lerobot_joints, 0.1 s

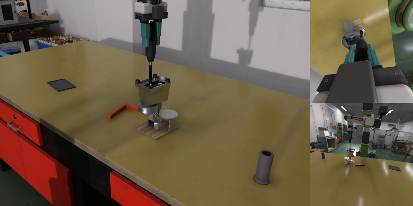R joints -26 84 86 129 -88 -97 -2, 580 -185 1117, 0 0 -100, -98 18 0, 33. Torso joints 541. Base. Camera -114 -842 1346, 67 61 -43, 68 -73 2
{"j1.pos": -25.9, "j2.pos": 84.0, "j3.pos": 86.2, "j4.pos": 129.2, "j5.pos": -87.5, "j6.pos": -96.7, "j7.pos": -2.5, "grip.pos": 35, "t1.pos": 540.9, "forward.pos": 0.0, "left.pos": 0.0, "turn_left.pos": 0.0}

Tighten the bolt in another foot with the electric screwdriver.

{"j1.pos": -25.7, "j2.pos": 84.2, "j3.pos": 86.0, "j4.pos": 129.2, "j5.pos": -87.7, "j6.pos": -96.7, "j7.pos": -2.7, "grip.pos": 0, "t1.pos": 541.0, "forward.pos": 0.0, "left.pos": 0.0, "turn_left.pos": 0.0}
